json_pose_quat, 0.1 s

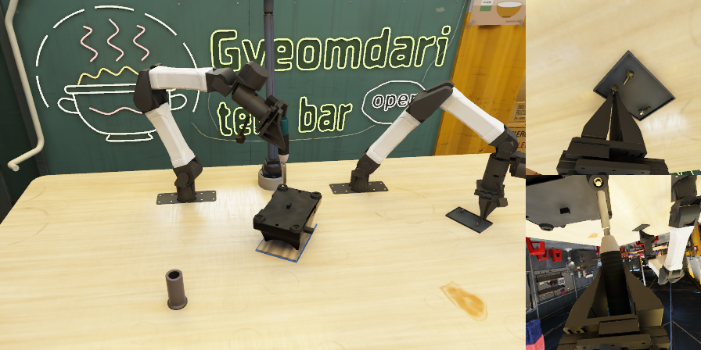R 206 0 252, 39 75 -53, -89 45 -2, 32. L 304 615 15, 0 -1 -100, -50 -86 1, 4. Camera 1266 -185 761, -86 10 -49, 12 99 1
{"right": {"position": [0.206, 0.000, 0.252], "rotation": [0.416, -0.461, 0.744, 0.247], "gripper": 0.032}, "left": {"position": [0.304, 0.615, 0.015], "rotation": [0.006, 0.966, -0.260, 0.004], "gripper": 0.004}}

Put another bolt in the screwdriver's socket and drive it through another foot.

{"right": {"gripper": 0.022}, "left": {"gripper": 0.000}}
